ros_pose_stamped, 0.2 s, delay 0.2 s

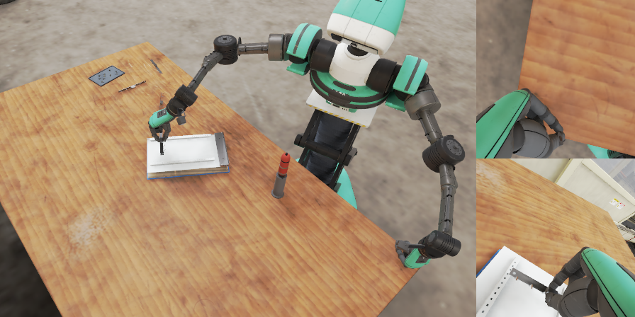R 591 -531 98, -1 0 -100, 58 -82 0, 0, tips 15 38 125, 16 56 126, 7 45 64, -10 42 57, -21 41 52. L 539 387 48, -70 -44 -56, -47 -30 83, 0, tips 15 -41 124, 16 -53 125, 6 -44 70, -10 -41 62, -21 -40 57. Base. Camera 1365 166 1115, -61 -29 -74, -48 87 6
right_pose: {position: {x: 0.5911, y: -0.5314, z: 0.0985}, orientation: {x: -0.953, y: -0.302, z: 0.005, w: 0.000}}
right_gripper: {position: 0.0000}
right_thumb: {thumb_x: 0.0148, thumb_y: 0.0376, thumb_z: 0.1245}
right_index: {index_x: 0.0160, index_y: 0.0558, index_z: 0.1259}
right_middle: {middle_x: 0.0067, middle_y: 0.0449, middle_z: 0.0645}
right_ring: {ring_x: -0.0100, ring_y: 0.0419, ring_z: 0.0574}
right_little: {little_x: -0.0214, little_y: 0.0411, little_z: 0.0522}
left_pose: {position: {x: 0.5390, y: 0.3872, z: 0.0482}, orientation: {x: 0.773, y: -0.426, z: -0.226, w: 0.412}}
left_gripper: {position: 0.0000}
left_thumb: {thumb_x: 0.0151, thumb_y: -0.0414, thumb_z: 0.1237}
left_index: {index_x: 0.0165, index_y: -0.0526, index_z: 0.1251}
left_middle: {middle_x: 0.0064, middle_y: -0.0436, middle_z: 0.0698}
left_ring: {ring_x: -0.0099, ring_y: -0.0410, ring_z: 0.0624}
left_little: {little_x: -0.0214, little_y: -0.0398, little_z: 0.0566}
base: {forward: 0.0000, left: 0.0000, turn_left: 0.000}

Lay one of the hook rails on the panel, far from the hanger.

right_pose: {position: {x: 0.5932, y: -0.5306, z: 0.0815}, orientation: {x: -0.952, y: -0.306, z: 0.005, w: 0.000}}
right_thumb: {thumb_x: 0.0155, thumb_y: 0.0465, thumb_z: 0.1214}
right_index: {index_x: 0.0181, index_y: 0.0470, index_z: 0.1229}
right_middle: {middle_x: 0.0066, middle_y: 0.0448, middle_z: 0.0642}
right_ring: {ring_x: -0.0105, ring_y: 0.0414, ring_z: 0.0578}
right_little: {little_x: -0.0210, little_y: 0.0405, little_z: 0.0527}
left_thumb: {thumb_x: 0.0156, thumb_y: -0.0422, thumb_z: 0.1232}
left_index: {index_x: 0.0163, index_y: -0.0512, index_z: 0.1243}
left_middle: {middle_x: 0.0064, middle_y: -0.0436, middle_z: 0.0699}
left_little: {little_x: -0.0213, little_y: -0.0398, little_z: 0.0567}
